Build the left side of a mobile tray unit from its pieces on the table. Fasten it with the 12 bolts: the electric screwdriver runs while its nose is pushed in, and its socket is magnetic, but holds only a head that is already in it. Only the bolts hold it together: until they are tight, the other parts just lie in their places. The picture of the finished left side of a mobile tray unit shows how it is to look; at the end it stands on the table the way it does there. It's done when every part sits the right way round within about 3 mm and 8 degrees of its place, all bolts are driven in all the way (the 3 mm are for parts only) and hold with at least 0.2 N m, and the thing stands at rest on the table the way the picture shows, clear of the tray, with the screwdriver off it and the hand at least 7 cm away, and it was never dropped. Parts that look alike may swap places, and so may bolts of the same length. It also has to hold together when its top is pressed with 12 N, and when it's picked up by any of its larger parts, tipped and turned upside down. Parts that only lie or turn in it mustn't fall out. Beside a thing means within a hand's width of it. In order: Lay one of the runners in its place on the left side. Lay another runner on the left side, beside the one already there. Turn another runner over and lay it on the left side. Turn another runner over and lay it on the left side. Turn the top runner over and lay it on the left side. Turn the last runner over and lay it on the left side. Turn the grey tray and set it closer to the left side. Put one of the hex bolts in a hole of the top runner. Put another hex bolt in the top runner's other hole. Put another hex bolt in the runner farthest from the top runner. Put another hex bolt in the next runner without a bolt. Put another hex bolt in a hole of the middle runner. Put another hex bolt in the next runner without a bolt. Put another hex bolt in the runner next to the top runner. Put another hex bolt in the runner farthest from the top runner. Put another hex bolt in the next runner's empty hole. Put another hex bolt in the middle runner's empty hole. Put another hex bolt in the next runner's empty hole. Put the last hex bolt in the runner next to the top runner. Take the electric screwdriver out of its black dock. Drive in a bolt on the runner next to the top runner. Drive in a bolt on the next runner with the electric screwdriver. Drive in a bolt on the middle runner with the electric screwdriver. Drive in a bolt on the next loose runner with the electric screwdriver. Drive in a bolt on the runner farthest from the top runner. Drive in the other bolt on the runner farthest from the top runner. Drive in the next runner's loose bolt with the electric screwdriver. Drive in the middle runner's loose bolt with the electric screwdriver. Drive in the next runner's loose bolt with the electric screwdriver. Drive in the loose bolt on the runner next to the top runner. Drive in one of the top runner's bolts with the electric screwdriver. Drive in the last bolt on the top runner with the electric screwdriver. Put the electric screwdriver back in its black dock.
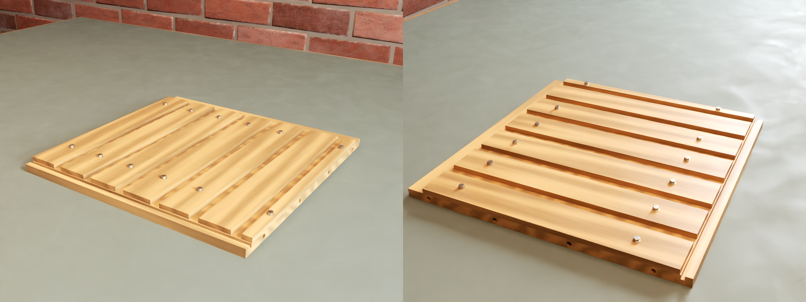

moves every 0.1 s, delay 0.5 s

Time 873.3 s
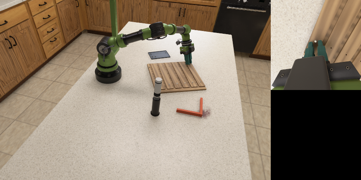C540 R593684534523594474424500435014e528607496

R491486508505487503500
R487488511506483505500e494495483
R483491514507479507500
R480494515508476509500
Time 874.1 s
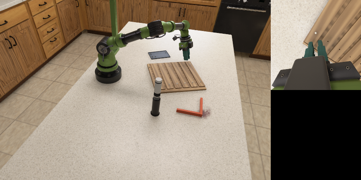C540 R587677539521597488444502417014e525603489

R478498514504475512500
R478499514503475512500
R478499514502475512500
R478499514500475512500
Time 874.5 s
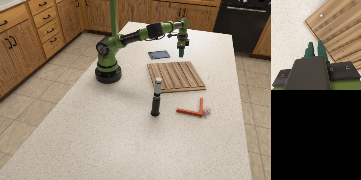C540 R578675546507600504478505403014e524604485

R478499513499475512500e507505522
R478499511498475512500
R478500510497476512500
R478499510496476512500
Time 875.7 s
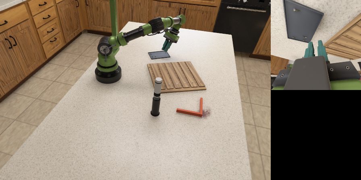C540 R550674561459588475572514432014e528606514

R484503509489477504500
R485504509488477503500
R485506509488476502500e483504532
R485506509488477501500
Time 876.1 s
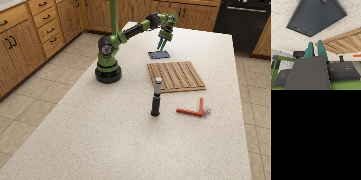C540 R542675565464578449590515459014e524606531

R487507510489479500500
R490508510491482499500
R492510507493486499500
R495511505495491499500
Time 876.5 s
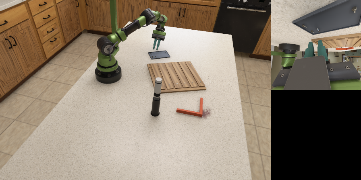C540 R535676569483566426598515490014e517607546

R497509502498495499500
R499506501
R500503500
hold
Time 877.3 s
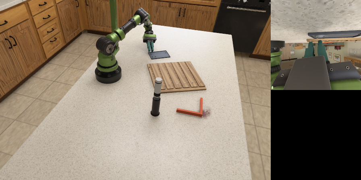C540 R530682573508553415597514518014e509611557

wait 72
R500502499
R500504498500501500500
R501506498
R502507498500501500500
R501505498
R501503499
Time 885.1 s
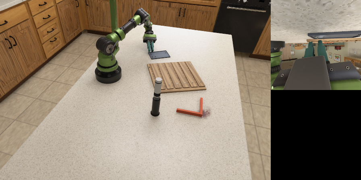C540 R530683573508553416597514518014e509611557

hold
hold
R500500500500500500486
hold
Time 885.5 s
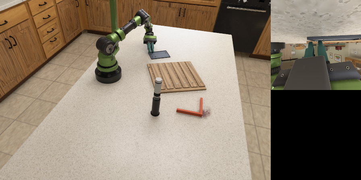C540 R530685572507553415598514517014e510613557

hold
hold
hold
hold
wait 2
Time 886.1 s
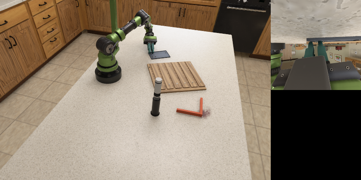C540 R531686572507553415598514517009e510613557

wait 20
R500499500
R500495500
R500490500
R503485497503502501500e504489490
R508483492506504501500
R513483486511506502500
R516485482514509503500
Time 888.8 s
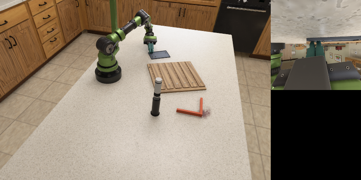C540 R531685572507553415598514517006e510612557

R521489478518511502500
R524492475521513501500e523487439
R527494475523514500500
R529496475522514499500
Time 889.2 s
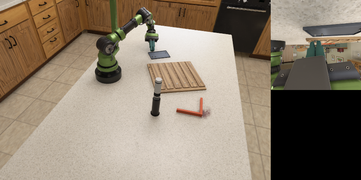C540 R534678569502560420598514513006e514606549

R529497474522514497500
R529498474522514495500e504501436
R530500475522515493500
R530502475521515493500
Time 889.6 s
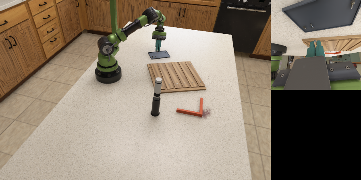C540 R544674559488581443599514499006e523600524

R530504475520515491500
R531505475520516490500e491516445
R531505474519516489500
R530505474518516488500
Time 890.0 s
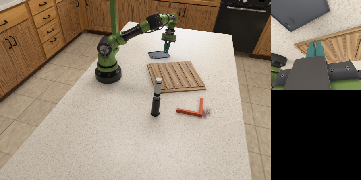C540 R558674547486597479597510480006e525600498

R528508476516515488500e485523457
R525512480513512489500
R518514486509509492500
R510512491505506494500
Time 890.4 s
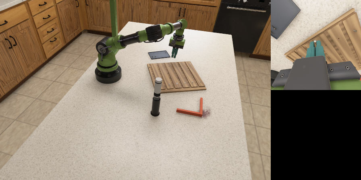C540 R569675537497600506593505463006e521606475

R504510496502503497500
R502507499
R500504500
hold
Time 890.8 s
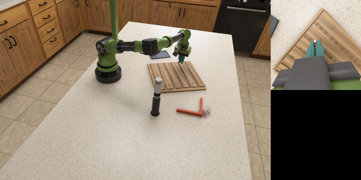C540 R580680529515596525585501447006e516615460

hold
hold
hold
hold
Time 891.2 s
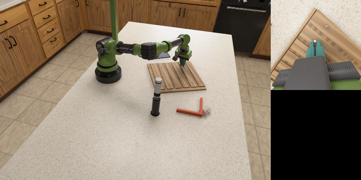C540 R581683528518595526583499445006e516617459

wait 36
R500501501500500501500
R500502502499500501500
R500503501
R500503500
R500504500
hold
hold
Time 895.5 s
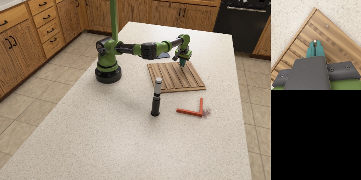C540 R581683528517595526583500445006e516617459

R500501501
hold
hold
hold
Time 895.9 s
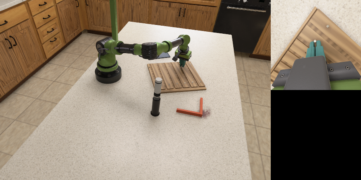C540 R581684528517595525583500445006e516617460

hold
hold
hold
hold
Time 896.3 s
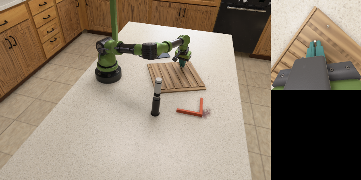C540 R581685528517595525583500445006e517617460

hold
hold
hold
hold
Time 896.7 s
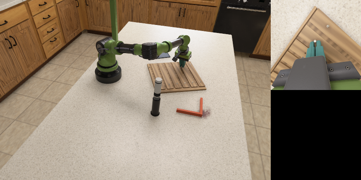C540 R581685528517595525583500445006e517617460

hold
hold
hold
hold
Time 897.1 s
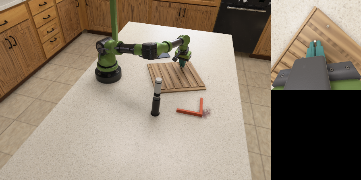C540 R581685528517595525583500445006e517617460

hold
hold
hold
hold
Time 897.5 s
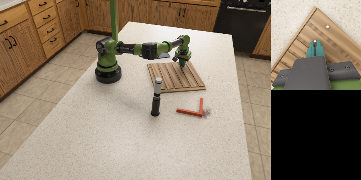C540 R581685528517595525583500445006e517617460

hold
hold
hold
hold
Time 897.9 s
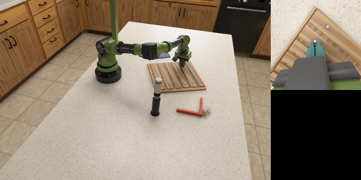C540 R581685528517595525583500445006e517617460

hold
hold
hold
hold
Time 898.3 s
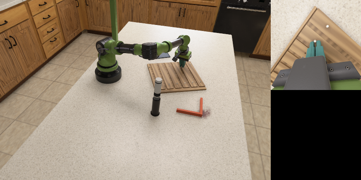C540 R581685528517595525583500445006e517617460

hold
hold
hold
hold
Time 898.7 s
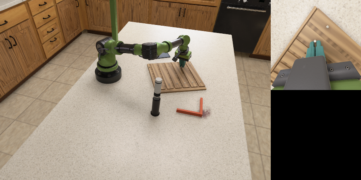C540 R581685528517595525583500445006e517617460

hold
hold
hold
hold
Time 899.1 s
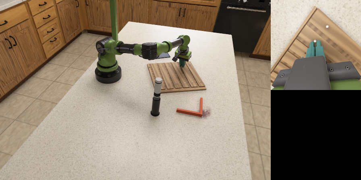C540 R581685528517595525583500445006e517617460

hold
hold
hold
hold
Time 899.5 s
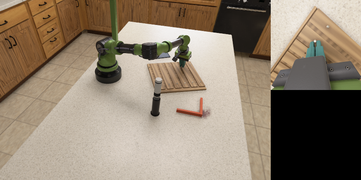C540 R581685528517595525583500445006e517617460

hold
hold
hold
hold
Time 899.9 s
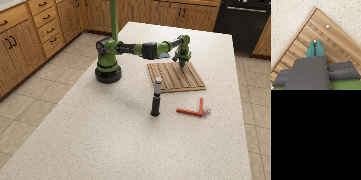C540 R581685528517595525583500445006e517617460

hold
hold
hold
hold
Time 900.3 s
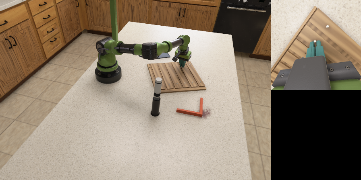C540 R581685528517595525583500445006e517617460

hold
hold
hold
hold
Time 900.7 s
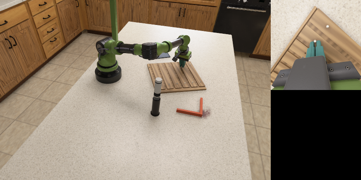C540 R581685528517595525583500445006e517617460

hold
hold
hold
hold
hold
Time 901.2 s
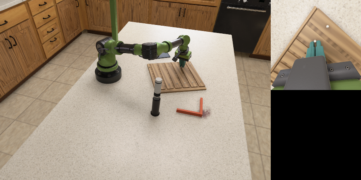C540 R581685528517595525583500445006e517617460

hold
hold
hold
hold
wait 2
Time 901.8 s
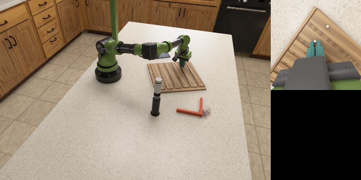C540 R581685528517595525583500445006e517617460

hold
hold
hold
hold
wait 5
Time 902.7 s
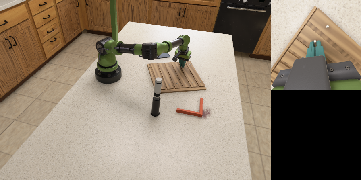C540 R581685528517595525583500445006e517617460

hold
hold
hold
hold
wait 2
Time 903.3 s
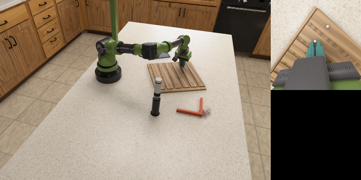C540 R581685528517595525583500445006e517617460

hold
hold
hold
hold
